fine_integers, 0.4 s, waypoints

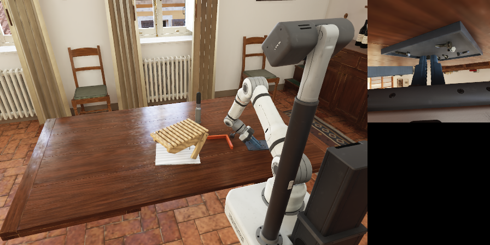R 519 -176 19, -56 -60 -58, 73 -68 0, 6. Base. Camera -505 575 874, 83 -23 -50, -27 -96 0
51880,-17650,1878,22993,9945,-11923,603,0,0,0

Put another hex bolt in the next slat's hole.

56003,-10347,13578,25156,9946,-9714,32,0,4,0
